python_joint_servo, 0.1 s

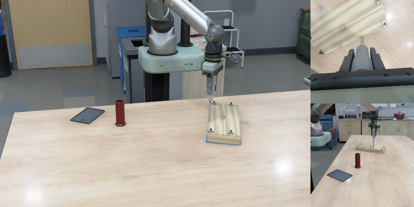R joints 26 52 53 92 -47 60 -8, 598 86 187, 0 0 -100, 76 -65 0, 35. Torso joints 564. Base. Camera 2041 -420 771, -90 17 -39, 19 98 0
arm.servo_j([0.446, 0.912, 0.924, 1.614, -0.819, 1.044, -0.139])
arm.gripper.move(0.035)
torso.move(0.564)
base.move(0.000, 0.000, 0.000)

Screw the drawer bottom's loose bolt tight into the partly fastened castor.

arm.servo_j([0.468, 0.932, 0.961, 1.615, -0.842, 1.060, -0.333])
arm.gripper.move(0.025)
